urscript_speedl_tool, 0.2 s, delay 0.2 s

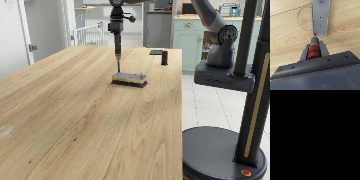R -89 246 1195, 0 100 0, -11 0 -99, 31. Base. Camera 429, 0 38 93, 100 0 0

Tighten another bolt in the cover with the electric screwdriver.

speedl(in_tool([0.001, 0.004, 0.003, 0.00, 0.00, 0.00]), a=5)
rq_move(255)
set_base([0.000, 0.000, 0.00])
